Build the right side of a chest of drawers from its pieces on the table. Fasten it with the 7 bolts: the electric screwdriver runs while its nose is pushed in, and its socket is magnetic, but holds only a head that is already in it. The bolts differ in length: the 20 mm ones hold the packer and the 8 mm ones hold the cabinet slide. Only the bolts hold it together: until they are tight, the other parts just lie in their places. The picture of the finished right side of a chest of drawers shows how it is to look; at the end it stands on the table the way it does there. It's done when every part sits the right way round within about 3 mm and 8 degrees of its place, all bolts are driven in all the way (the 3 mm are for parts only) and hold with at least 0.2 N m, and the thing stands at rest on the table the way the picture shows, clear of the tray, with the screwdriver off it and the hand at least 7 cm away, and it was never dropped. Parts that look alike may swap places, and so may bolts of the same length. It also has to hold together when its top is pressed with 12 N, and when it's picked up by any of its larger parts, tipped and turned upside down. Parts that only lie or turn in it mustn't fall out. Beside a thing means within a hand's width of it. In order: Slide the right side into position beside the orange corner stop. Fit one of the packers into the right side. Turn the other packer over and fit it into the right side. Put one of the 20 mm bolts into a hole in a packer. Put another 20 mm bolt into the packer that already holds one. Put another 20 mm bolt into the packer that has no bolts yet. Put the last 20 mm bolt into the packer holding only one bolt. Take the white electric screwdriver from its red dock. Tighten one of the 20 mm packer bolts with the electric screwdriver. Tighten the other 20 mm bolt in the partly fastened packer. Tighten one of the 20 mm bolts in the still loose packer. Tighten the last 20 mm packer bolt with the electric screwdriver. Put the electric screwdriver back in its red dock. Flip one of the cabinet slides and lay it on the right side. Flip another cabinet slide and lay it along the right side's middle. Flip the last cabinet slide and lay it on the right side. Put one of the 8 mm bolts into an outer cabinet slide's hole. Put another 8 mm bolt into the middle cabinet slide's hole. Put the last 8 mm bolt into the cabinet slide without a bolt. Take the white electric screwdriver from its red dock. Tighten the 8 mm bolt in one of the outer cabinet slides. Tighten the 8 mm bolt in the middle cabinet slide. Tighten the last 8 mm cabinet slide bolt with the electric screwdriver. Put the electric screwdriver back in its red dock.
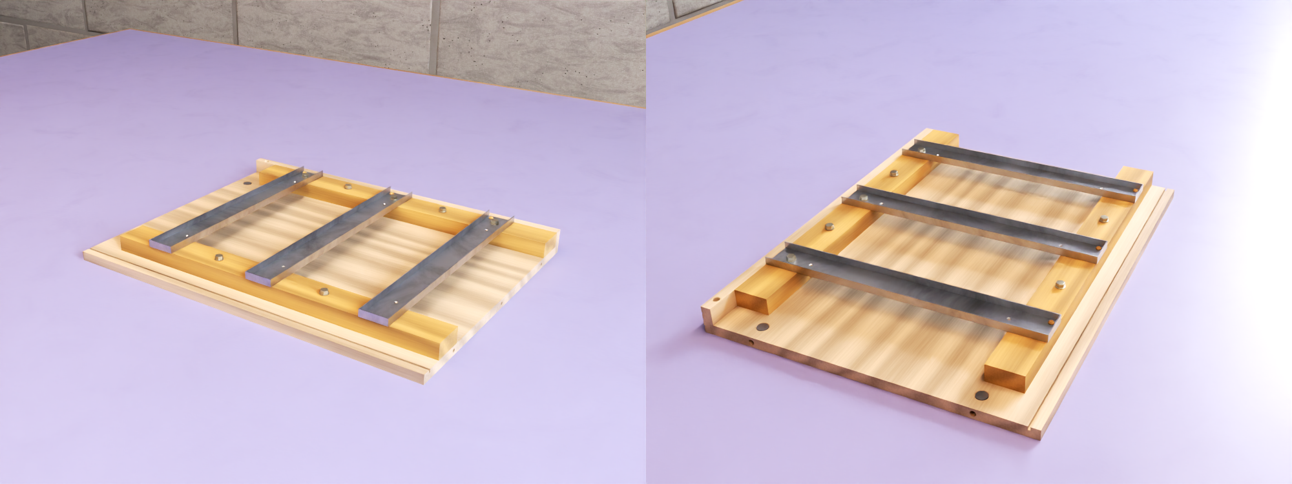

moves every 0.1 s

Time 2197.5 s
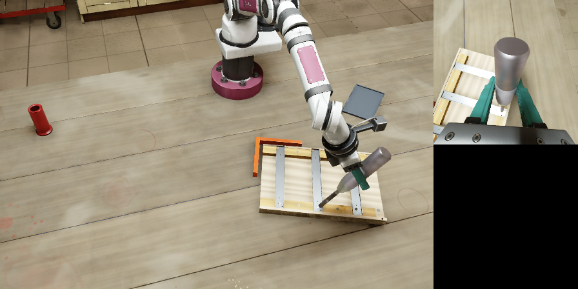C547 R579693400551586506508502400036

hold
hold
hold
hold
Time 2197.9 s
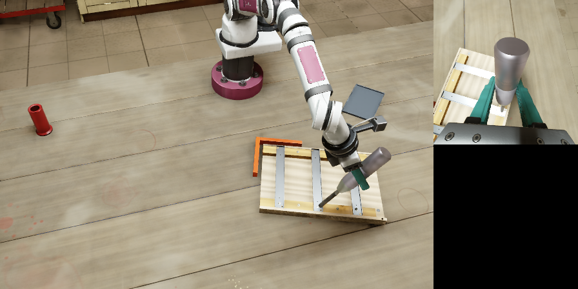C547 R579693400551586506508502400036

hold
hold
hold
hold
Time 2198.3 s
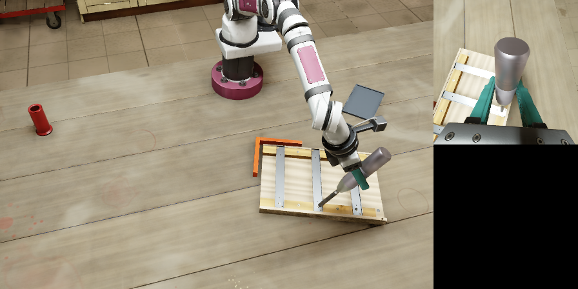C547 R579693400551586506508503400036

hold
hold
hold
hold
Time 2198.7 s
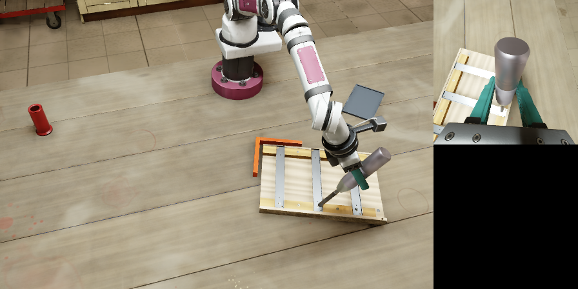C547 R579694400551586506508503400036

hold
hold
hold
hold
R499498499
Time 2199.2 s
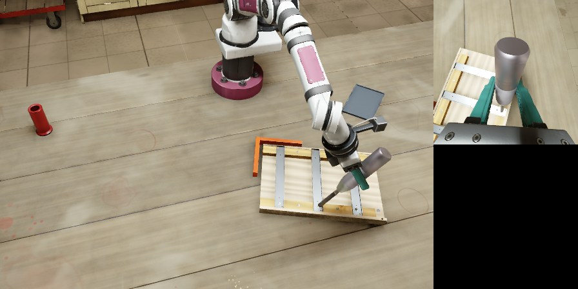C547 R579693400551586506508503400036

R497496499499500497500
R493494499500500493500
R489492500500500489500
R486491500500500487500
